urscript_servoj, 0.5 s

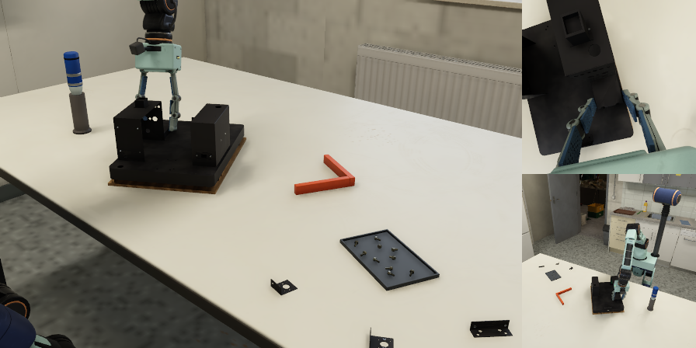R joints 7 49 16 81 -22 67 165, 547 -8 67, -23 -16 -96, -54 84 -2, 61. Torso joints 303. Base. Camera -207 -1054 514, 66 62 -42, 68 -73 0
servoj([0.1164, 0.8609, 0.2815, 1.4213, -0.3848, 1.1681, 2.8785])
rq_move(142)
set_torso([0.303])
set_base([0.000, 0.000, 0.0000])

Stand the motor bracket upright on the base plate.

servoj([0.1167, 0.8500, 0.2819, 1.4203, -0.3804, 1.1789, 2.8746])
set_base([0.000, 0.000, -0.0001])
